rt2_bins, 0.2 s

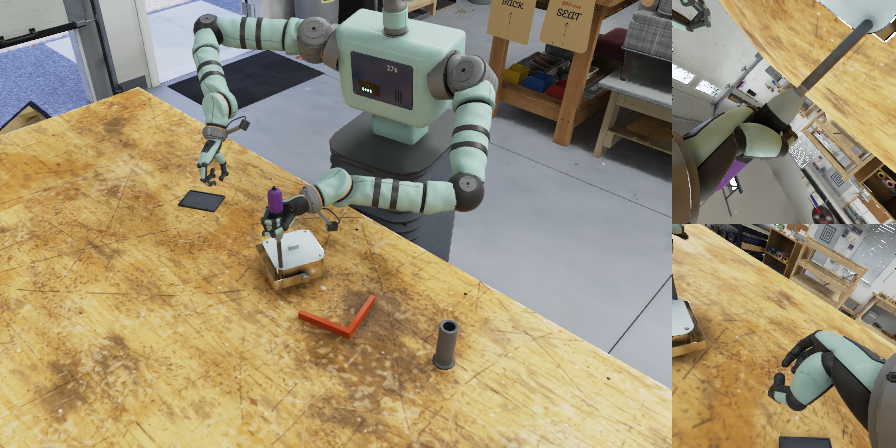R 504 -248 139, 3 34 -94, 100 -8 0, 4, tips 15 27 90, 15 52 91, 5 36 62. L 653 42 204, 97 20 -10, -20 98 5, 0, tips 30 -55 86, 17 -30 59, 5 -29 59. Base. Camera 1424 748 1026, -65 -45 -61, -56 83 0

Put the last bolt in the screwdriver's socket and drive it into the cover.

0 128 128 128 128 128 128 242 128 128 128 128 128 128 128 128 128 128 128 135 128 128 128 255 128 128 128 128 128 128 128 128 128 128 128 128
